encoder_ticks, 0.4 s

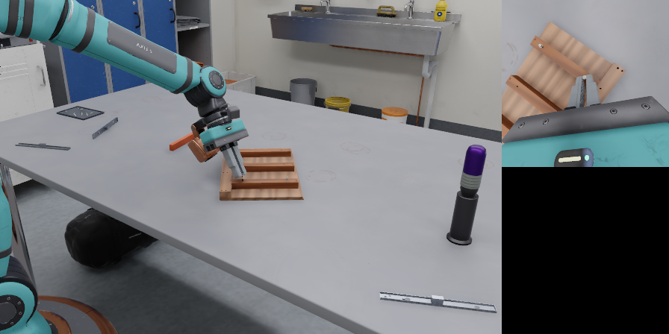R joints -5 0 121 -36 60 -82, 626 -66 46, 12 -50 -86, -97 -26 2, 6. Base. Camera 89 -969 526, 49 77 -41, 84 -54 -1
1993,2043,3419,1641,2732,1113,6,0,0,2048

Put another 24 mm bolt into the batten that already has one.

1994,2043,3418,1641,2733,1111,18,0,0,2048
